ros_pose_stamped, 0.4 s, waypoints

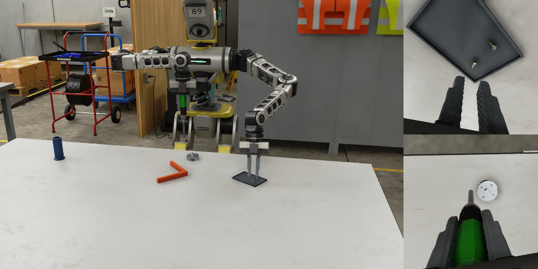R 364 -12 225, 0 0 -100, -21 98 0, 27. L 587 316 45, 35 3 -94, -8 100 1, 17. Base. Camera 2005 431 697, -92 -20 -33, -21 98 -1
right_pose: {position: {x: 0.3636, y: -0.0125, z: 0.2254}, orientation: {x: -0.105, y: 0.995, z: -0.002, w: 0.002}}
right_gripper: {position: 0.0270}
left_pose: {position: {x: 0.5870, y: 0.3164, z: 0.0447}, orientation: {x: -0.036, y: 0.984, z: 0.010, w: 0.177}}
left_gripper: {position: 0.0171}
base: {forward: 0.0000, left: 0.0000, turn_left: 0.000}

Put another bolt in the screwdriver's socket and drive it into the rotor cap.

right_pose: {position: {x: 0.3635, y: -0.0124, z: 0.2261}, orientation: {x: -0.105, y: 0.995, z: -0.002, w: 0.002}}
right_gripper: {position: 0.0002}
left_pose: {position: {x: 0.5869, y: 0.3155, z: 0.0185}, orientation: {x: -0.007, y: 0.984, z: 0.006, w: 0.177}}
left_gripper: {position: 0.0093}
base: {forward: 0.0001, left: 0.0000, turn_left: 0.000}
